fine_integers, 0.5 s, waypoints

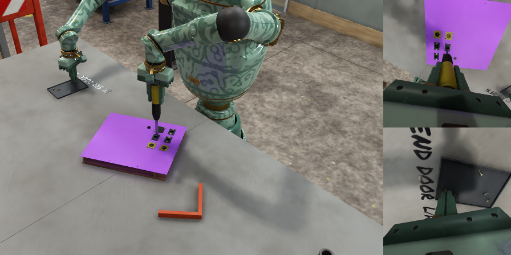R 412 -488 15, 0 0 -100, 93 37 0, 2. L 409 66 195, -1 0 -100, 40 -91 0, 30. Base. Camera 1139 922 972, -57 -53 -63, -71 71 4
41224,-48797,1501,17604,25991,59,164,40892,6599,19459,-30727,-6491,122,2979,0,0,0

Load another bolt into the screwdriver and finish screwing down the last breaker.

41226,-48807,1450,17605,25991,61,0,40884,6646,18708,-30742,-6501,143,1998,1,-15,1
